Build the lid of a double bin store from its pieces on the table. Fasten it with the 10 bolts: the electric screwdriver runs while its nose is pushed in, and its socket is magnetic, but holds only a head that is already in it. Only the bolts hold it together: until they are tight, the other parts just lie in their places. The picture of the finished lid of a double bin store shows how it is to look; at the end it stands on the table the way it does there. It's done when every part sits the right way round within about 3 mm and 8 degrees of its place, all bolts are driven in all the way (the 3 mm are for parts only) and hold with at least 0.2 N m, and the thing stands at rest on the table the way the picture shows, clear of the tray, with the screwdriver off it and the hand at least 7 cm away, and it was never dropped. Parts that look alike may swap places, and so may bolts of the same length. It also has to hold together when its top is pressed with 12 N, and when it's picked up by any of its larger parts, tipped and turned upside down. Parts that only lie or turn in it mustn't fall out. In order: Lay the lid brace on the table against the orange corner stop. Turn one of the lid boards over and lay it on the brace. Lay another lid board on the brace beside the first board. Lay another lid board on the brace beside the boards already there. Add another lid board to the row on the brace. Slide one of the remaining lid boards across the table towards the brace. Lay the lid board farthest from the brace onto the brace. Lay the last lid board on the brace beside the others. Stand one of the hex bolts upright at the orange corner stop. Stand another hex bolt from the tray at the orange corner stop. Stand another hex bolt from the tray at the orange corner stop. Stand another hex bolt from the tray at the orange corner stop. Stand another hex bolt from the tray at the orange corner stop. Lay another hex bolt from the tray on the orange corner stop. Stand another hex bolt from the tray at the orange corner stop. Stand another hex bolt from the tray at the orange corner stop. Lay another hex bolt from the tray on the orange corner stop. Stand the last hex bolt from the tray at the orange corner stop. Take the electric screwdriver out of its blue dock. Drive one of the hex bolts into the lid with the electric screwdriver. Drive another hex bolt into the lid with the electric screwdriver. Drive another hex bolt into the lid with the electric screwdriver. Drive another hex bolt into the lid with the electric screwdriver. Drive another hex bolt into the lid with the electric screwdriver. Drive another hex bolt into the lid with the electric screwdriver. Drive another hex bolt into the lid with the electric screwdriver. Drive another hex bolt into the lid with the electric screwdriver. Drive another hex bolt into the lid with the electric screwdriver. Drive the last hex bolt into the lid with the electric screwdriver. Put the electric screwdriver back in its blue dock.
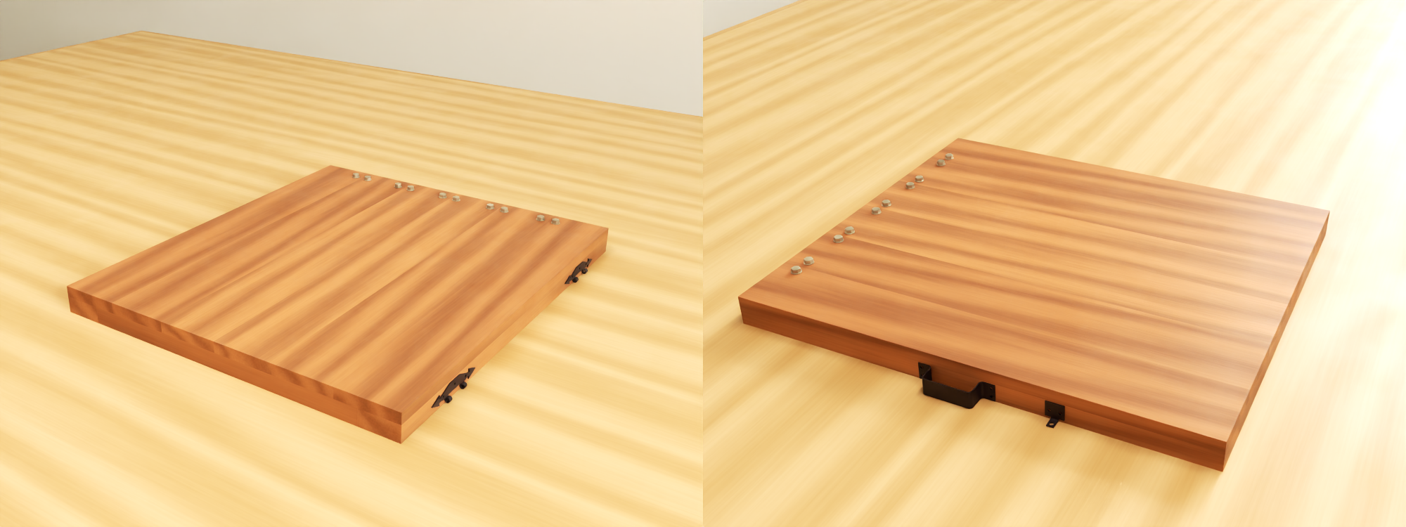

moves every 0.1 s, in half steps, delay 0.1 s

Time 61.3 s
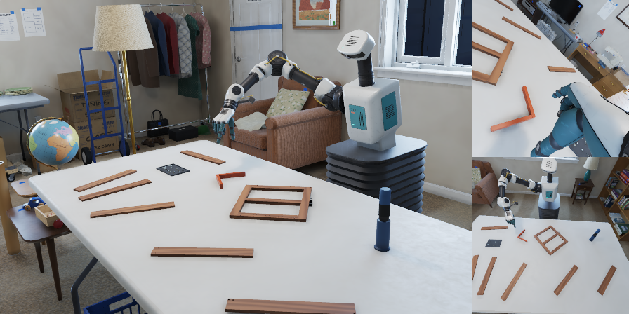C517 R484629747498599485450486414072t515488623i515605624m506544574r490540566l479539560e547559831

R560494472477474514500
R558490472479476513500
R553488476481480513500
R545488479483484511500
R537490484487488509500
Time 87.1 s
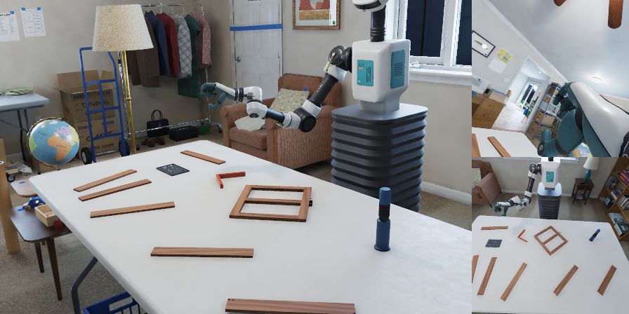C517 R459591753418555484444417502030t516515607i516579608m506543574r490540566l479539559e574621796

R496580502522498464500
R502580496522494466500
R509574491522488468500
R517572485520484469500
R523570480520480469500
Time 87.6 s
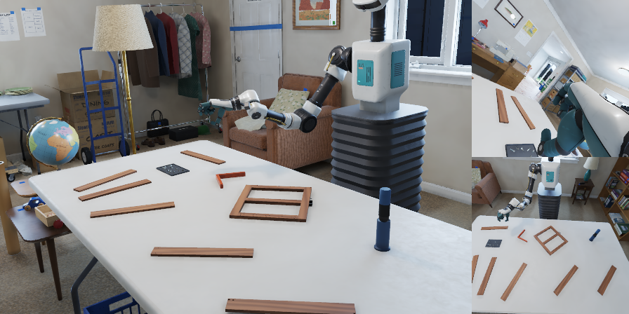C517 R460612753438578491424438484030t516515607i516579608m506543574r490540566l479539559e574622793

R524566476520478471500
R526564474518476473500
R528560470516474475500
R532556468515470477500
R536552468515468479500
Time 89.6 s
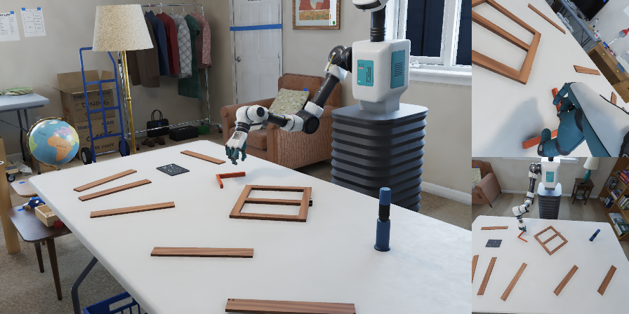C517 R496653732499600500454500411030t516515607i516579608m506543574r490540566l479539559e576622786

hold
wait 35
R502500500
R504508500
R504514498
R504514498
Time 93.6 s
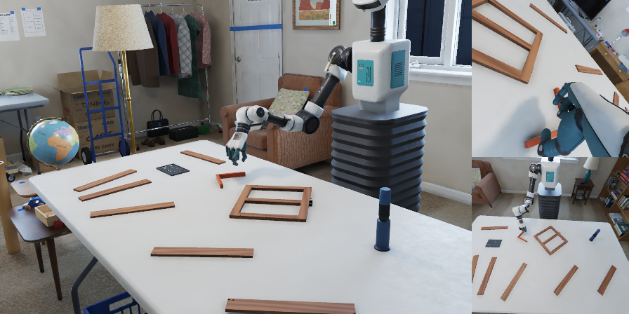C517 R496655732500600500454500411030t516515607i516579608m506543574r490540566l479539559e576622786

R502510500
hold
hold
hold
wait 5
B501505506
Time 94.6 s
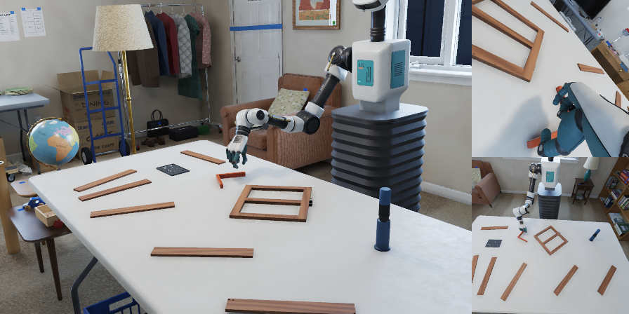C517 R496657732500600500454500411030t516515607i516579608m506543574r490540566l479539559e577622786

B502516520
R504496494500500500500 B504531537
B506544552
B507552560
B506553561
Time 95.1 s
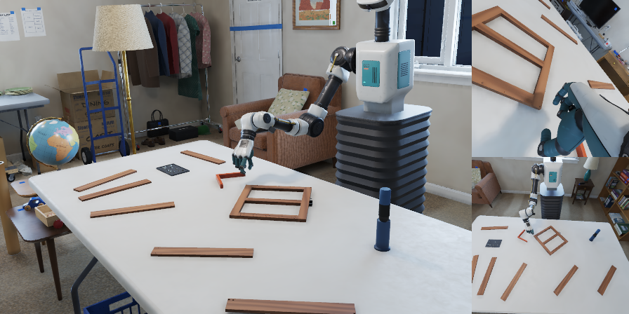C517 R508657701500600500465500406030t516515607i516579608m506543574r490540566l479539559e583622759

B505547555
B504535542
B503520524
hold
hold
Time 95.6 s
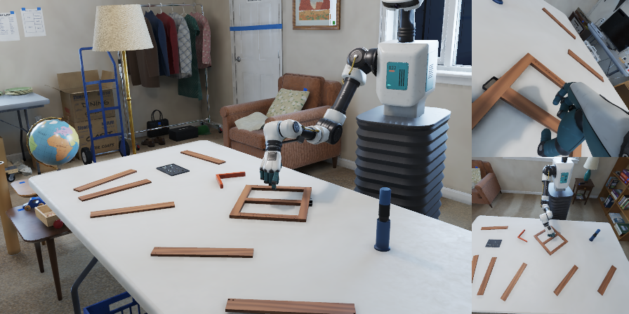C517 R530657663499600500480500402030t516515607i516579608m506543574r490540566l479539559e592622739

hold
hold
hold
hold
hold
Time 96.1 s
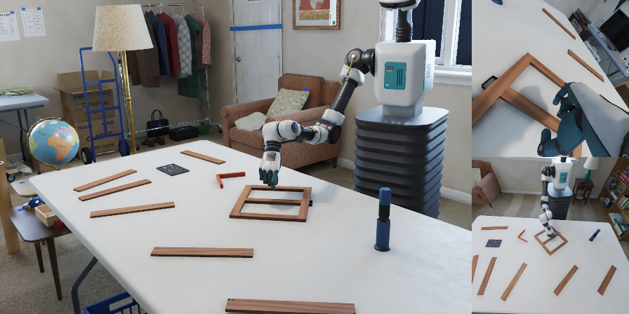C517 R529657664500600500479500402030t516515607i516579608m506543574r490540566l479539559e592622738

hold
hold
hold
hold
hold
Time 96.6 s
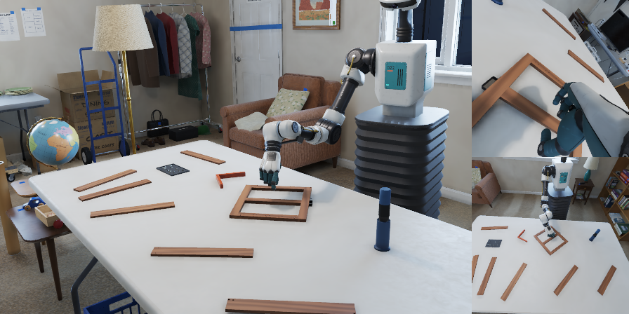C517 R529657664500600500479500402030t516515607i516579608m506543574r490540566l479539559e592622738

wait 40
R502502498t500502500i500499500
R500514494t500506500i500493499m500500499r500500499
R497526490t501515497i502485495m500500497r500500497l500500498
R497536488t502523493i504478491l501500497
R497540488t500498499i499503501m500500501r500500501l500500501
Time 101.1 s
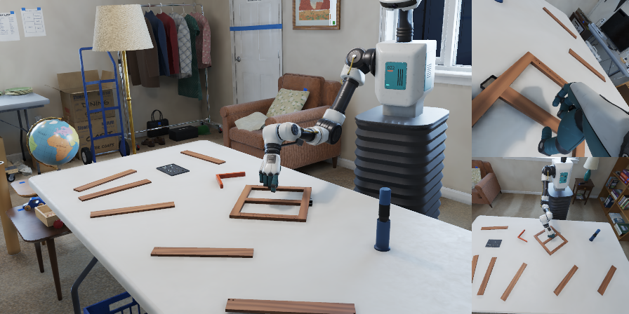C517 R528661663500600500479500402016t516525606i517568605m506544573r490540564l479539558e592621737

R499538490i498510504l500500502
R500532494l500500502
R500526496l500500501
R500518498
R502514500
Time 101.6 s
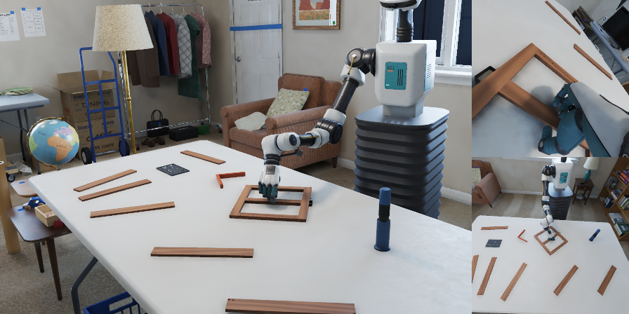C517 R527670661500600500479500402024t516520606i516574607m506543574r490540566l479539559e592621734

R502508500
hold
hold
hold
Ri500501501
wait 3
Rt501503500i500499501
Rt500503500i500497500m500500499l500500499
Rt501506499i501494499m500500497r500500497l501500498
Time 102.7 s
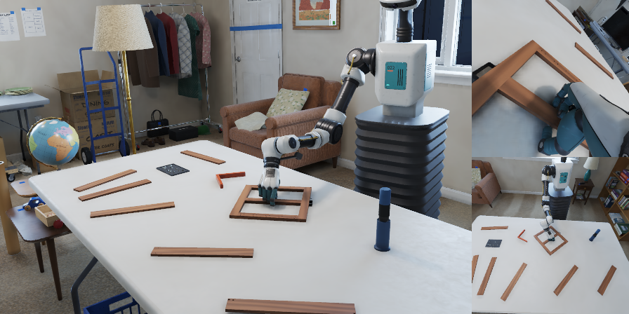C517 R527672661500600500479500402023t516521606i517574607m506543574r490540566l478539560e592621734

Rt501509498i502490497l501500497
Rt501510497i502490497m500500497r500500497
Rt501509498i501492498m500500497r500500497l501501497
R504498500t500503500i500497500m500500497r500500497
Rt500501500i500498500m500500497l500500498
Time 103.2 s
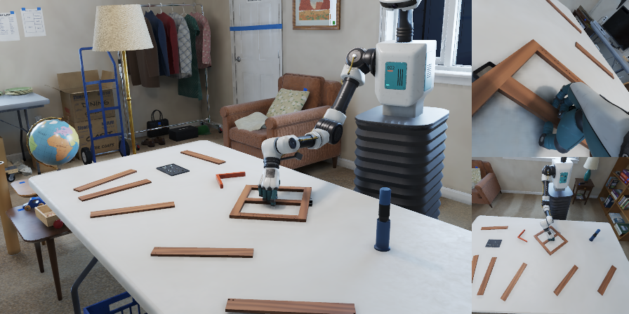C517 R527672661500600500479500402013t517527605i518567606m506544570r490540562l479539556e592621734

Rt500499500i500500501m500500497r500500497l500500498
Rm500500497
Rr499501499l500501499
Rt500504499i500496499r499502500
R502500502t501508498i501493498m500501499r499502499l500501499
Rt501508498m500501498
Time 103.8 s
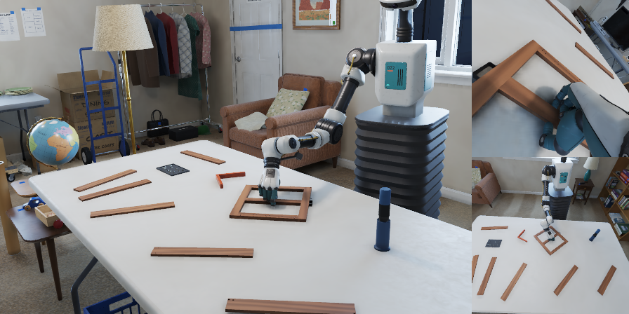C517 R527672661500600500479500402013t517527605i518567606m506545564r490542558l478541553e592621734

Rt501510497i501490497r500501498l500501498
Rt501510497i502490497r500501498
Rm500500499
hold
Ri501490496
R504500500
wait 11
R502498502
R502496500
R502492500
R502486500
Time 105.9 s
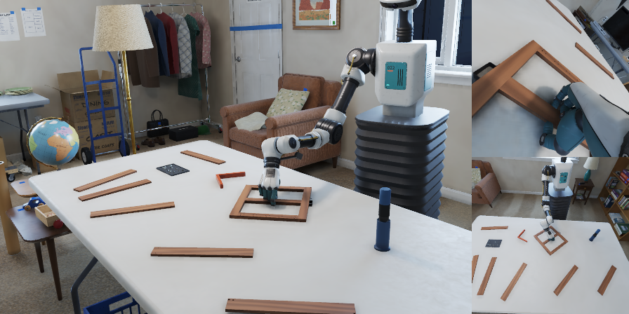C517 R527672661500600500479500402013t517527606i517567607m506545563r490543556l478542551e592621734

R502480500
R502474500
R502470500t501510496
R502466500
R500462502i502489495
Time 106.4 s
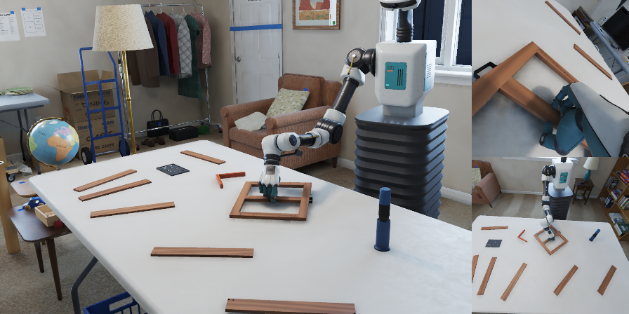C517 R527668661500600500479500402013t517527606i517567608m506545563r490543556l478542551e592621735

R500460506
R501456514500504500500
R502452526500512500500
R499452538500520502500
R499462542498528502500
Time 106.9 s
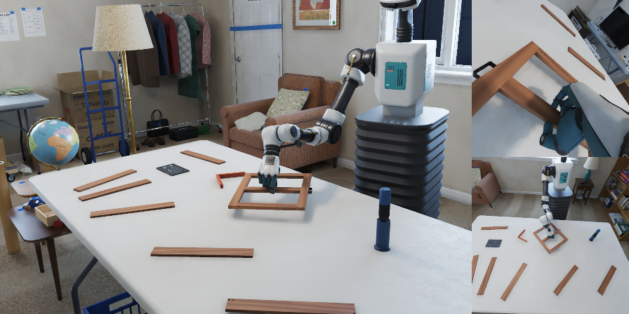C517 R527658665500600500474500403013t517527606i517566608m506545563r490543556l478542551e592622739

R499472542498530500500
R497480540500532500500
R495484538500530500500
R496488536500532500500
R496490536500532500500i502489494
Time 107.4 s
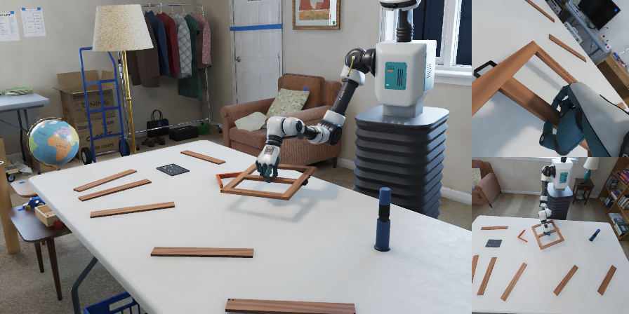C517 R526653675500600500450500413013t517527606i517566608m506545563r490543556l478542551e595626748

R498490536500532500500
R496492536500530500500
R496494536500530500500
R496496536500530502500
R498498536500532502500
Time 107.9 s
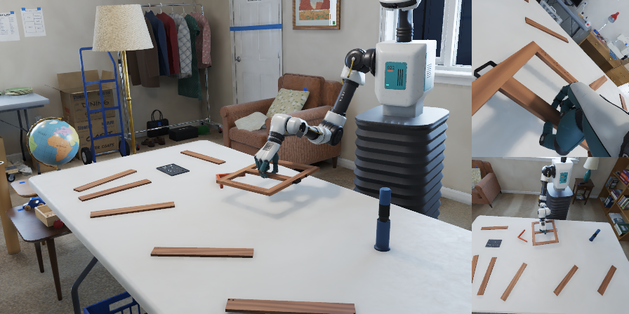C517 R524652684500600500428500430013t517527606i517566608m506545563r490543556l478542551e597628754

R498498536500532500500
R498500536502532500500
R498500536502530500500
R498504536500530502500
R496506536500532502500
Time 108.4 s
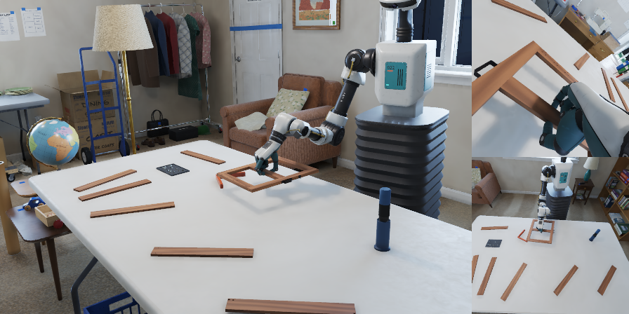C517 R523653693500600500412500452013t517527606i517566608m506545563r490543556l478542551e600629758

R496508536500532500500
R498512534500528500500t500510497
R498518534500526500500
R498520528500522502500
R498524524502516502500
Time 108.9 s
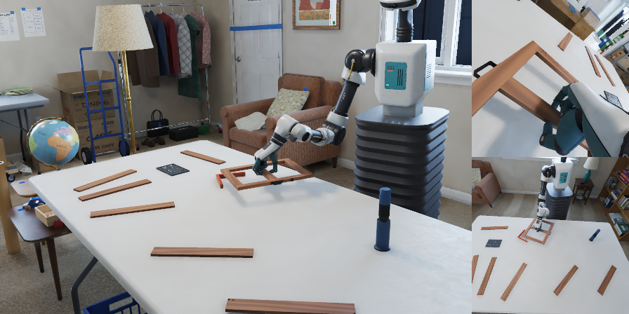C517 R522658702500600500403500476013t517527607i517566608m506545563r490543556l478542551e602630762

R499524516
R501520510t501510496
R502512506
R502504502
hold
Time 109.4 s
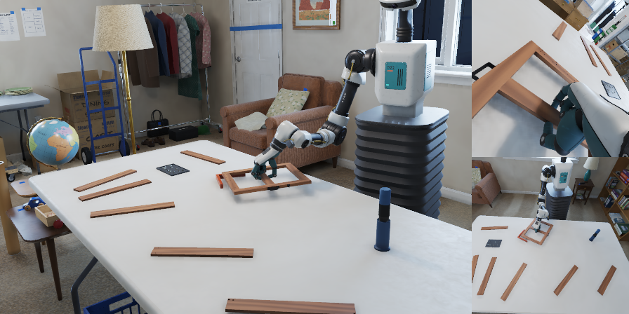C517 R521664705500600500402500481013t516527607i517566608m506545563r490543556l478542551e603630764

hold
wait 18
Rt501510497
hold
R502496500500502500500
R500504502
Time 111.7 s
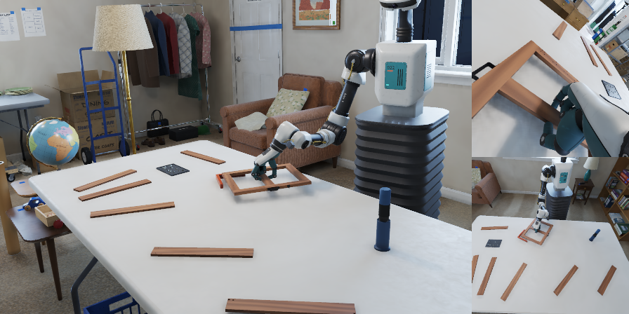C517 R521664705500600500402500481013t516527607i517566608m506545563r490543556l478542551e603630764

R496512502
R492520505500502502500
R492520505498502502500
R494518506498502502500
R496512504
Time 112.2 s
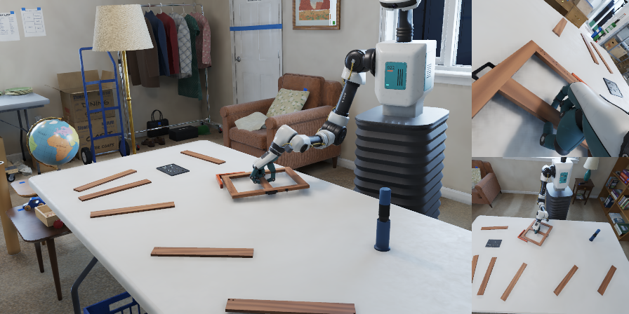C517 R519669706500600500402500482013t517527607i517566608m506545563r490543556l478542551e603630764

hold
hold
R502496500
hold
hold
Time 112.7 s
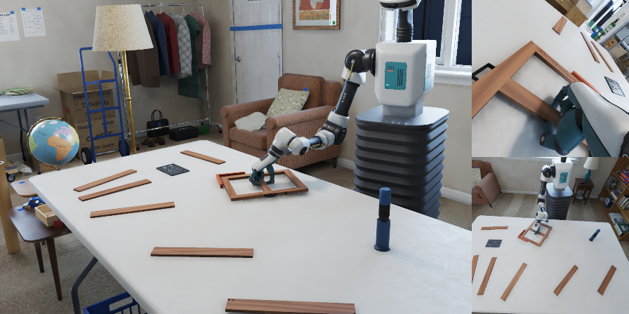C517 R519670706499600500402499483013t516527607i517566608m506545563r490543556l478542551e603630764

hold
hold
hold
hold
R502494500
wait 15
R500496502
R500498502
R502500500
R502500498
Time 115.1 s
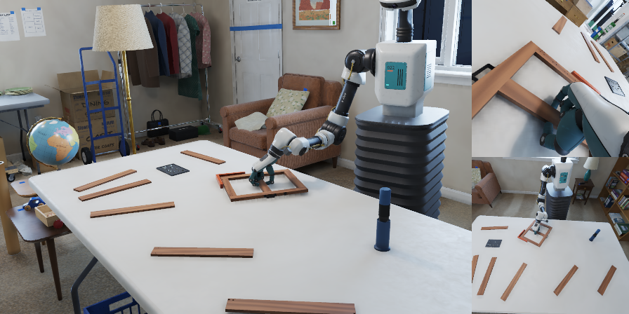C517 R518671707499600500402499483013t516527607i517566608m506545563r490543556l478542551e603630764

R502500498i502489494
hold
R502496500
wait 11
R502492500
R502490500
R502490500t502510496
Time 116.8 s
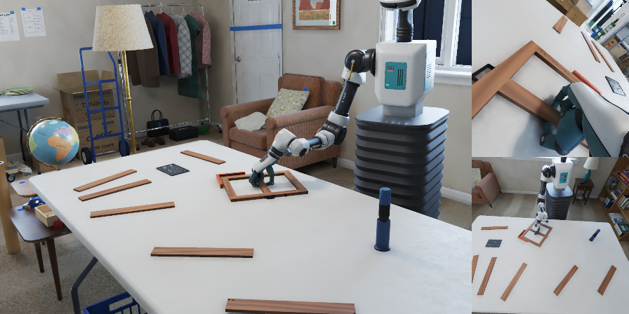C517 R518671707499600500402499483013t517527607i517566607m506545563r490543556l478542551e603630764

R504492500
R504496500
Rt501510496
R502500502
hold
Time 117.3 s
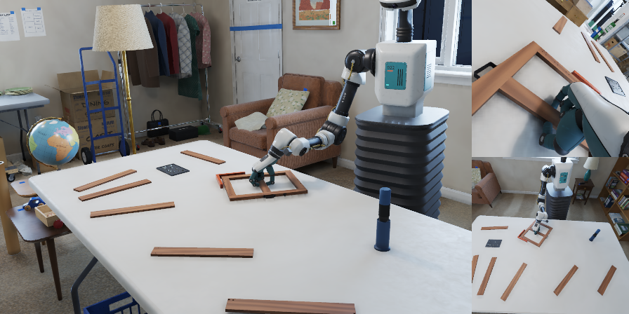C517 R519671707499600500402499483013t517527607i517566607m506545563r490543556l478542551e603630764

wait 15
Rt500510496
hold
hold
hold
hold
hold
R502494500500498500500
hold
hold
R502492500
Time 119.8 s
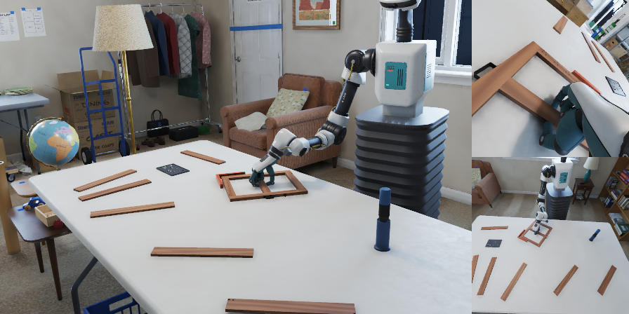C517 R518671707499600500402499482013t517527607i517566607m506545563r490543556l478542551e603630765

R502492502
R500492506500496500500
R499494508500494500500
R498496506
R500498502
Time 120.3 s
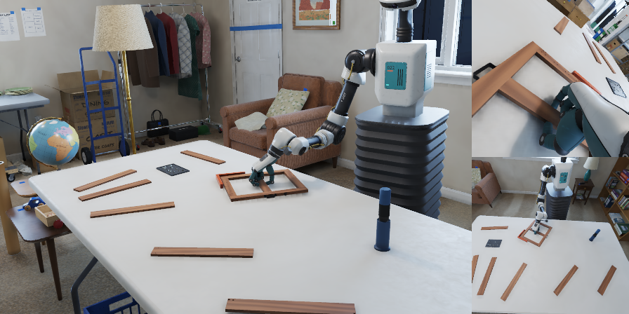C517 R518671708500600500402500479013t517527607i517566607m506545563r490543556l478542551e602630767

R502500500
hold
hold
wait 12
R502492500
R502490500
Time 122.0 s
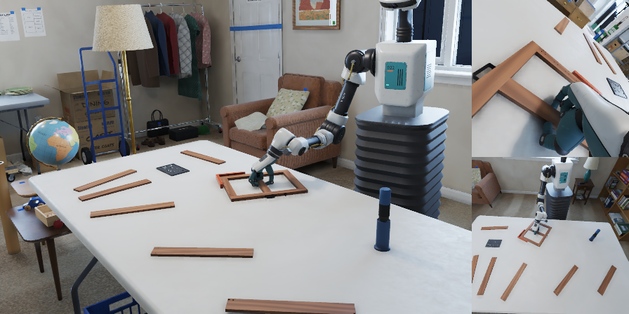C517 R518672708500600500402500479013t517527607i517566607m506545563r490543556l478542551e602630767

R502490498
R502494496500502500500
hold
R502498498
R502498500500500502500
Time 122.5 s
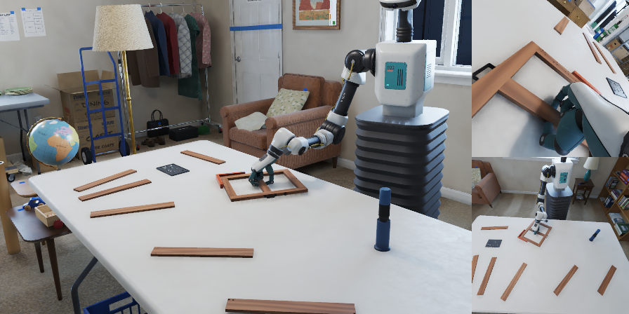C517 R518671708500600500402500480013t517527607i517566607m506545563r490543556l478542551e602630766

hold
R504496502
hold
hold
hold
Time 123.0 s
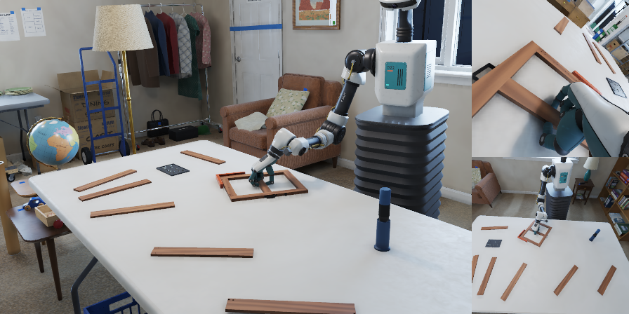C517 R518672708499600500402499480013t517527607i517566607m506545563r490543556l478542551e603630766

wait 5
Rt500511496
hold
hold
hold
R502492500
R502490498
hold
R502494496500502500500
R502496498
R502498500
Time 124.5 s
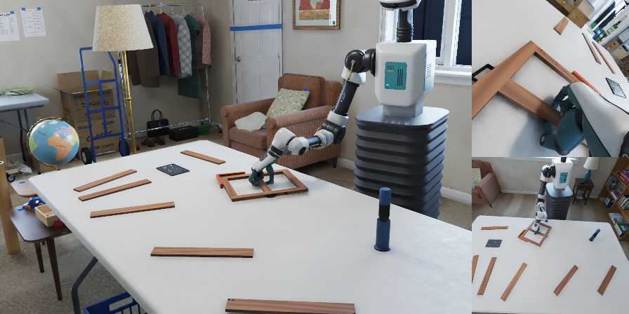C517 R518671707500600500402500481013t516527607i517566607m506545563r490543556l478542551e603630765

R502498500
R502498500
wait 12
Ri502490495
R502494500
R502490500
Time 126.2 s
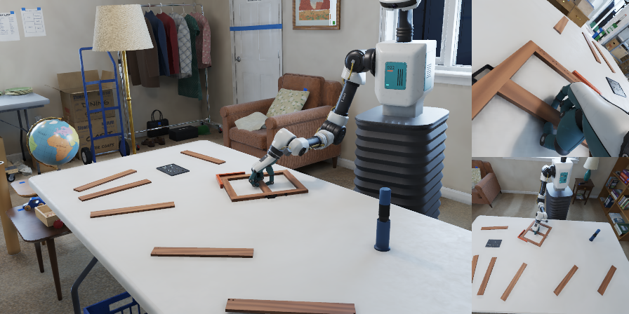C517 R518671707500600500402500481013t516527607i518566607m506545563r490543556l478542551e603630765

R502490498500502500500
R504492494500504500500
R504496494
R502498496
hold
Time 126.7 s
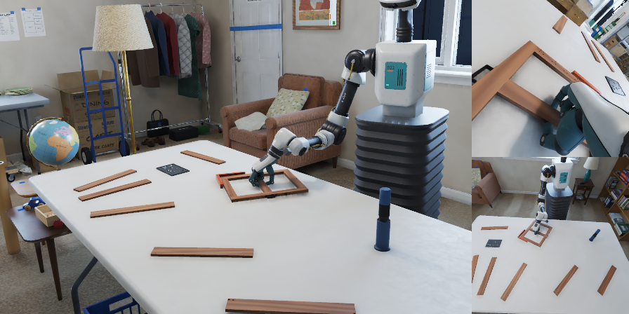C517 R518671706500600500401500483013t516527607i518566607m506545563r490543556l478542551e603630764

R502498500
R502498500
hold
hold
hold
hold
Rt502511496
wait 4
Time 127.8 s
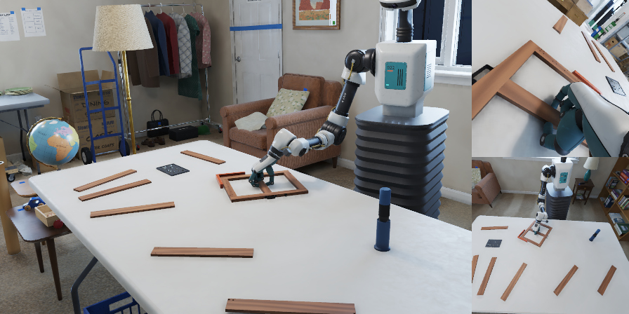C517 R518672706500600500401500483014t517527607i518566607m506545563r490543556l478542551e603630764

hold
Rt501511495
hold
R502496500t501505498i501495498
Rt500499500i500501500
Rt500497500i500502500
Rt499495500i499505500
Rt498491501i499509500m500499503r500499502l500499501
Rt500493500m500500506r500497504l501497503
Rt500496499i499504500m500500506r500498506l501498505
Rt501500499m500500506r500499504l501499503
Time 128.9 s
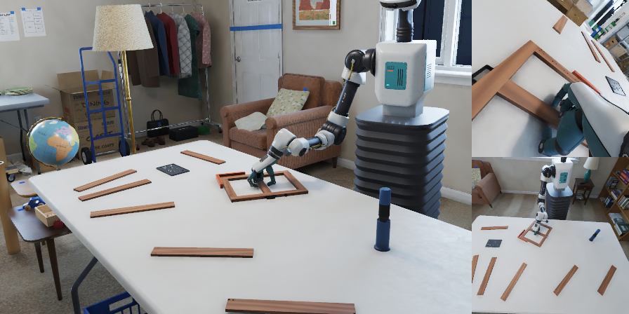C517 R518671706500600500401500483027t516517607i517576607m506544568r490540560l479539554e603630764

Rm500499505l500500502
Rm500499504r500500502l500500502
Rm500500503
Rr500500502
Rr500500502l500500502
Rr500500502
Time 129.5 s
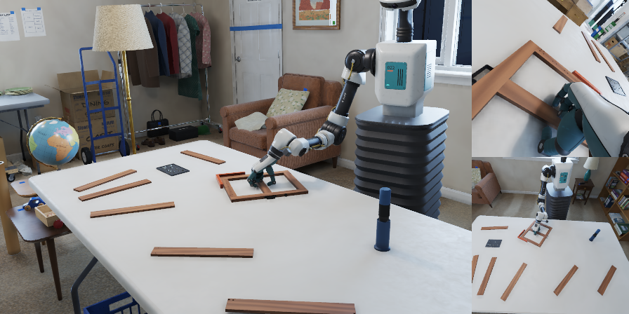C517 R518671706500600500401500483026t516518607i516575607m506544574r490540565l478539559e603630764

Rr500500502
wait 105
R502496502
R500494506
R499494514
R498494528
R497496542
